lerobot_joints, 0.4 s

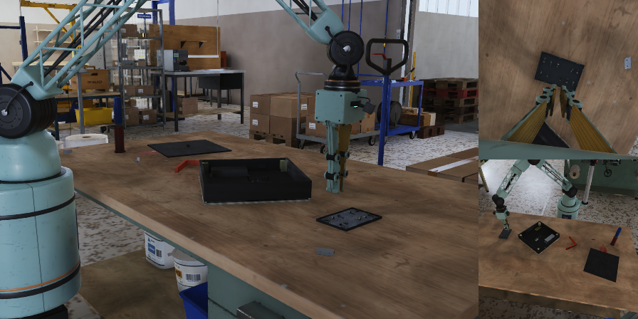R joints 45 42 92 1 46 35, 624 -581 91, -1 2 -100, -99 -17 0, 11. Torso joints 5. Base. Camera -323 -1336 419, 62 75 -22, 77 -64 0
{"j1.pos": 44.5, "j2.pos": 42.0, "j3.pos": 92.3, "j4.pos": 0.7, "j5.pos": 46.5, "j6.pos": 35.4, "grip.pos": 6, "t1.pos": 5.0, "forward.pos": 0.0, "left.pos": 0.0, "turn_left.pos": 0.0}

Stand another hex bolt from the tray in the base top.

{"j1.pos": 46.3, "j2.pos": 45.8, "j3.pos": 89.2, "j4.pos": -0.2, "j5.pos": 44.9, "j6.pos": 40.4, "grip.pos": 6, "t1.pos": 4.9, "forward.pos": 0.0, "left.pos": 0.1, "turn_left.pos": 0.0}
